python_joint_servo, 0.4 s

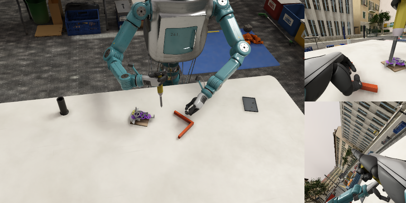R joints 33 38 -16 90 139 -58 11, 506 -168 1052, -34 92 21, 94 33 8, 0, tips 68 94 80, 22 42 72, 5 36 62. L joints 68 18 -83 72 66 -17 43, 581 -74 820, -10 -67 -74, -93 33 -18, 3, tips 17 -34 107, 18 -61 108, 6 -43 74. Torso joints 261. Base. Camera 1457 -476 1876, -67 16 -72, 20 98 4
right.servo_j([0.574, 0.660, -0.280, 1.566, 2.426, -1.019, 0.188])
right.gripper.move(0.000)
right.move_thumb(0.068, 0.094, 0.080)
right.move_index(0.022, 0.042, 0.072)
right.move_middle(0.005, 0.036, 0.062)
left.servo_j([1.182, 0.316, -1.446, 1.259, 1.148, -0.290, 0.755])
left.gripper.move(0.003)
left.move_thumb(0.017, -0.034, 0.107)
left.move_index(0.018, -0.061, 0.108)
left.move_middle(0.006, -0.043, 0.074)
torso.move(0.261)
base.move(0.000, 0.000, 0.000)

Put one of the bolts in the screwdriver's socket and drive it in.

right.servo_j([0.606, 0.792, -0.277, 1.505, 2.424, -1.113, 0.193])
right.move_thumb(0.064, 0.096, 0.080)
right.move_index(0.023, 0.043, 0.066)
right.move_middle(0.005, 0.039, 0.057)
left.servo_j([1.122, 0.162, -1.317, 1.242, 0.558, -0.511, 0.961])
left.move_thumb(0.018, -0.033, 0.107)
left.move_index(0.018, -0.060, 0.108)
